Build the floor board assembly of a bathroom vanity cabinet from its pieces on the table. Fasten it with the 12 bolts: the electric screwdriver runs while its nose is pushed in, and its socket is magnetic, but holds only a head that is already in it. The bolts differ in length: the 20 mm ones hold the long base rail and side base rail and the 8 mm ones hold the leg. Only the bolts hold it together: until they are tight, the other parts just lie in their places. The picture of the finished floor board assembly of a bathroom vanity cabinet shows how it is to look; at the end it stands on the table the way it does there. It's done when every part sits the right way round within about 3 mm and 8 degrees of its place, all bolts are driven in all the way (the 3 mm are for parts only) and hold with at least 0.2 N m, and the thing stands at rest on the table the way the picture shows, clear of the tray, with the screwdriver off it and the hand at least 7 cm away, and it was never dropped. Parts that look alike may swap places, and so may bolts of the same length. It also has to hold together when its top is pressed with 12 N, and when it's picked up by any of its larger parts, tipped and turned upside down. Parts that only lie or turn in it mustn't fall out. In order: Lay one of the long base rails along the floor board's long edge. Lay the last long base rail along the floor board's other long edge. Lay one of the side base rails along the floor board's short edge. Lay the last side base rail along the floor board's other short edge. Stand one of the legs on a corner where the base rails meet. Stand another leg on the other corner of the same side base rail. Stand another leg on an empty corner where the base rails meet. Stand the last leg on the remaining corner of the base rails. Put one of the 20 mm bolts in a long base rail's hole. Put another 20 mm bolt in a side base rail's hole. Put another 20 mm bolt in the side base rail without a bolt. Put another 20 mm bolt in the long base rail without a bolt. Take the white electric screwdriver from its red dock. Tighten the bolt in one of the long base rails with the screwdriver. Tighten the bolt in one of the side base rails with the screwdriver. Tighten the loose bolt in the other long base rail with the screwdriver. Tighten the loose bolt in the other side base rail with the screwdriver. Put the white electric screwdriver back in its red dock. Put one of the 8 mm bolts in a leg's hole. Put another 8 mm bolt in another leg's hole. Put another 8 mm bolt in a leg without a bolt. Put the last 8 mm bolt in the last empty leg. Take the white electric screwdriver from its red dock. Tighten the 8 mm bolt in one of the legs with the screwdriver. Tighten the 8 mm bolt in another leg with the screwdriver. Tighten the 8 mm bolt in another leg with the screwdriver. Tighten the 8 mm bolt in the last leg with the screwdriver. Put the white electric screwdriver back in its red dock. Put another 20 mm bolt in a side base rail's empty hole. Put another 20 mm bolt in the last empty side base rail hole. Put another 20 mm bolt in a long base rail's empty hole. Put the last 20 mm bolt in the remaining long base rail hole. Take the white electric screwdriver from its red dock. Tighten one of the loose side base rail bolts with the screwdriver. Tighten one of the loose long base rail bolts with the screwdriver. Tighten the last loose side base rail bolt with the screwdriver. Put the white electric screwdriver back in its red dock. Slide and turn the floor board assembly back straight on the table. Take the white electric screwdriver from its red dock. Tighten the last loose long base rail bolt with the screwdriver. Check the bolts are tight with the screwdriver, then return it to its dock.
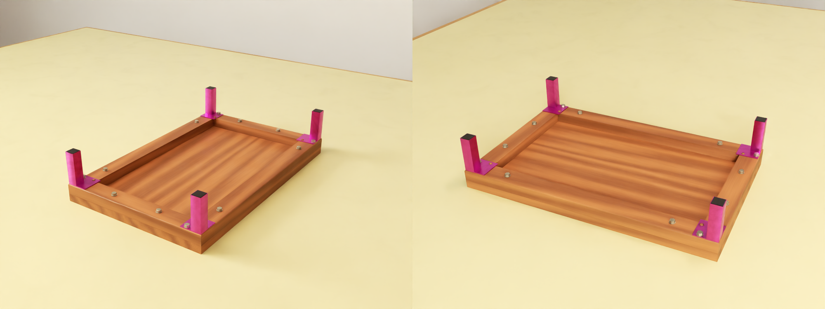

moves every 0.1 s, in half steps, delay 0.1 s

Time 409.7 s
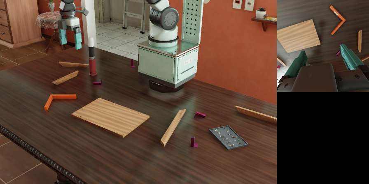C528 R422637608500600500425500566094e486544645

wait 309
R502502497500500500460
R508506491500500500460
R520512480500498500460
R536520466500496500460
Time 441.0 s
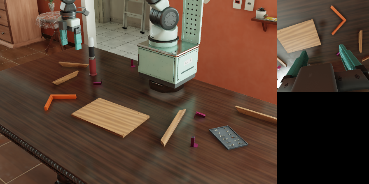C528 R423638607500600500425500566080e486544645

R550526456500496500465
R562532445500496500500
R568536439500494500500
R577542438500494500500
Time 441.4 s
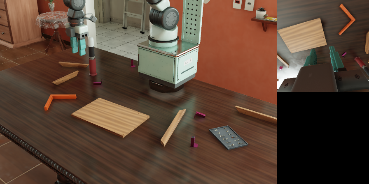C528 R434643597500600500422500563038e489543641

R577542445500494500500
R579542449500494500500
R579542452500494500500
R583542457498494499500
